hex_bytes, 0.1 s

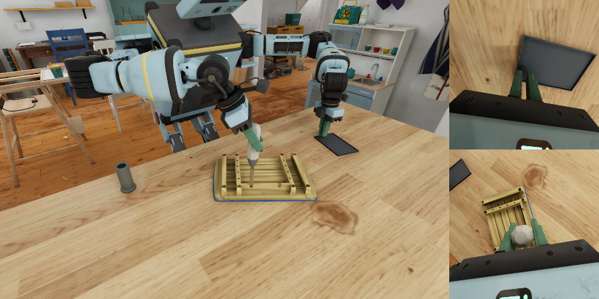R 83 321 523, 52 85 -5, -9 0 -100, 30. L 399 475 848, 1 100 0, 31 0 -95, 10. Base. Camera 506, -1 55 84, 100 1 0

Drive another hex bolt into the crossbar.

80080B801800800800FFD800800800800800800E90800800800
